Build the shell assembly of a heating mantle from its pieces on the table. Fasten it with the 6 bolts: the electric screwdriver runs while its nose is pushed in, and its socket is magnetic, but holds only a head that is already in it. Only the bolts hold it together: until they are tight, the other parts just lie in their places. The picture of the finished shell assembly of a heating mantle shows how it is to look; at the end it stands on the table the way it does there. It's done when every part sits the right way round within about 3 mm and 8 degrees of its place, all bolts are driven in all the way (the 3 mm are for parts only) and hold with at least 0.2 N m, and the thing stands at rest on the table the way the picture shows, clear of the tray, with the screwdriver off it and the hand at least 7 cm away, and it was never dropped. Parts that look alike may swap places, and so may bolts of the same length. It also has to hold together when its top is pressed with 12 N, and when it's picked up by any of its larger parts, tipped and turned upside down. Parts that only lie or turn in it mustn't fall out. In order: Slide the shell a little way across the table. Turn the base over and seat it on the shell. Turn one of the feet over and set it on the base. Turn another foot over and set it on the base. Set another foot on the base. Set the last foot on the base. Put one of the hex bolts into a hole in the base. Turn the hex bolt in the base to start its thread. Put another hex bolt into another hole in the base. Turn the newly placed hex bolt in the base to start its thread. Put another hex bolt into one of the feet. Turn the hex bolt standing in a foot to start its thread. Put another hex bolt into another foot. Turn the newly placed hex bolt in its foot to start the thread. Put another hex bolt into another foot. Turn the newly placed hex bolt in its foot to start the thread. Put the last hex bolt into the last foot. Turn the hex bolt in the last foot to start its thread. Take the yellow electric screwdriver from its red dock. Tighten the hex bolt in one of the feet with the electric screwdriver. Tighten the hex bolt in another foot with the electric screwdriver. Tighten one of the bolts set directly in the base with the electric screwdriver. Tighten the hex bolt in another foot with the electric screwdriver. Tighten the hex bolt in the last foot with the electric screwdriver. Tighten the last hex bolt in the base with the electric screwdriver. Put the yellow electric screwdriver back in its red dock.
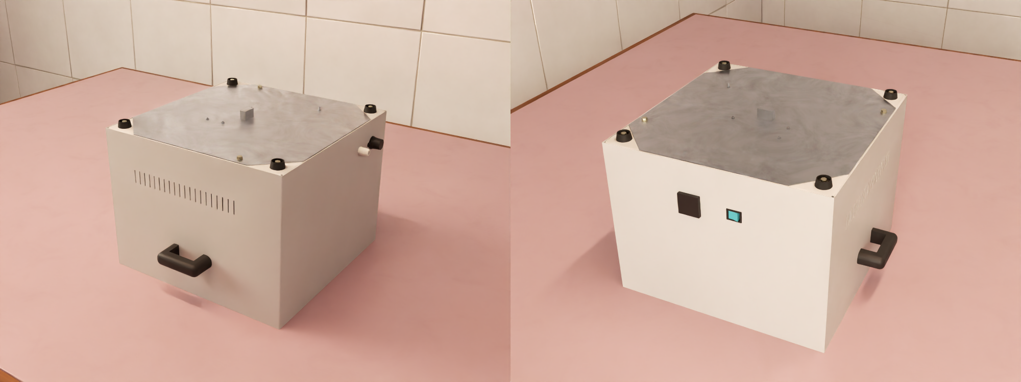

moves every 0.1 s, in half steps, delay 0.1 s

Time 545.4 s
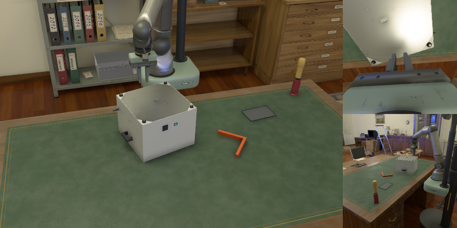C534 R477701611499600498406499467020e497616694

R590506530502450499500
R585510531500452500500
R580516530500458500500
R563518523502466499500
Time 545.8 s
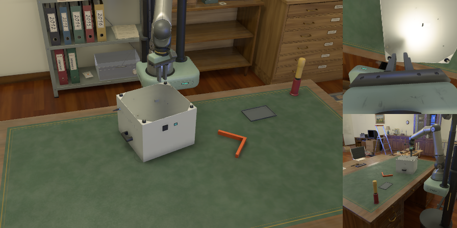C534 R498703618500600498426499432020e497614703

R543514514502476499500
R522510508500486500500
R508504504
hold
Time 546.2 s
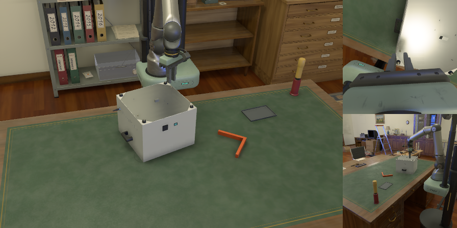C534 R505705620500600499435499424020e497614704

hold
hold
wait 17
R500500500500500500493
R500502500
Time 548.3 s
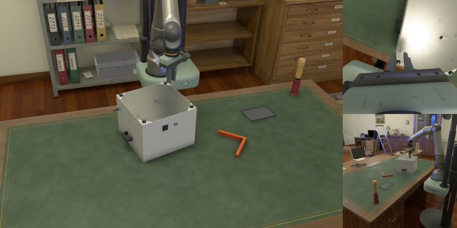C534 R504705620500600499435499424019e497614704

R500504500
R500514497501500502500
R502524496
R502524496501500502500
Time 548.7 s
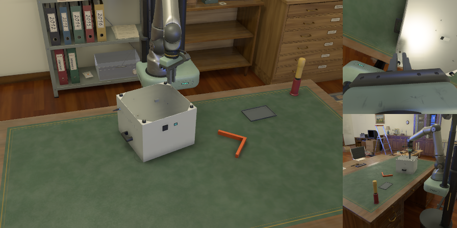C534 R504708620500600499435499424013e498614703

R502518499
R502514499
R500510500
hold
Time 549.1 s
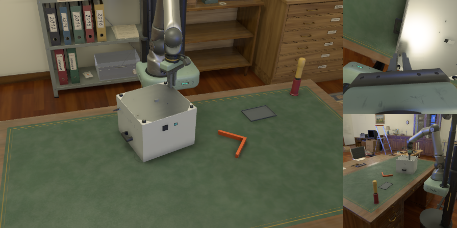C534 R505712619499600500435499424013e499614701

hold
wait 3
R500500500500500500497
hold
R500500500500500500497
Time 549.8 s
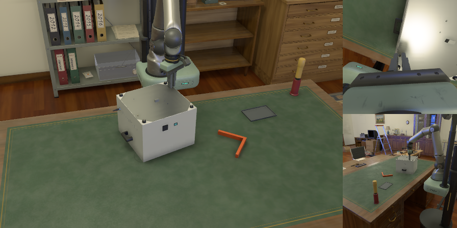C534 R505712619499600500435499424009e500615701

hold
hold
hold
hold
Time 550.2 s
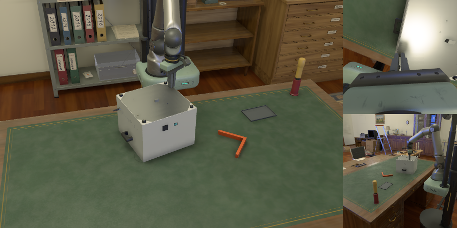C534 R505712619499600500435499424005e500615701

hold
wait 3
R500500500500500500497
R500500500499500498500
R500500500499492498500
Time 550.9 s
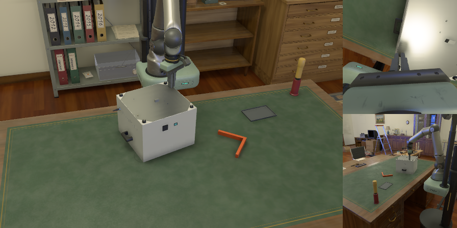C534 R505712619499600500435499424005e500615701

R500502500499458498506
R500502500500424500500
R500502500500410500500
R500502500502408499500
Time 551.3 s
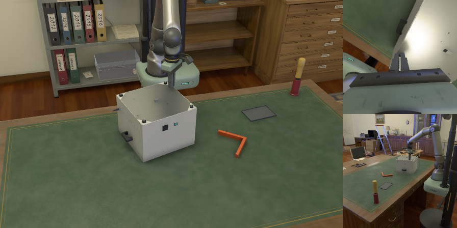C534 R505712619500600499461499408005e499614701

R500502500502408499500
R500502500500408500500
R500502500500408500500
R500502500500408500500
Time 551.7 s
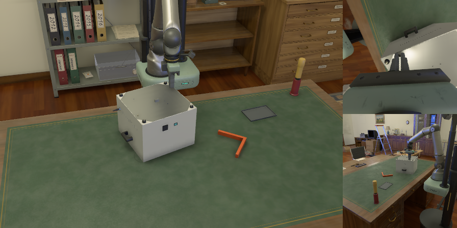C534 R505712619502600500531499405005e498614701

R500502500500410500500
R498502501500410500500
R497502500500408500500
R499502498500408500500
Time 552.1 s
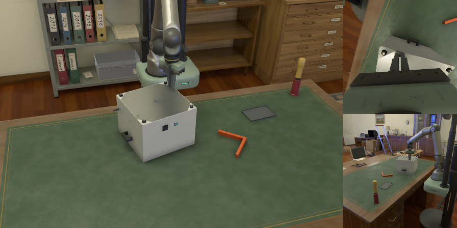C534 R506712619502600501585499447005e497614701

R500502497500408500500
R500502497498408501500
R500502497498410501500
R502502499500410500500
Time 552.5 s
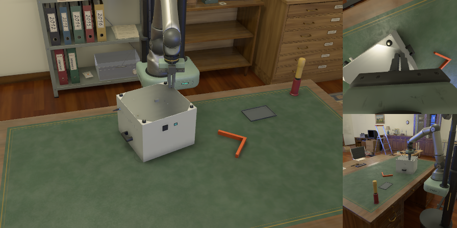C534 R506712620502600502599498515005e496614700

R502502499500408500500
R500502500500408500500
R500504500500408500500
R500504500500408500500
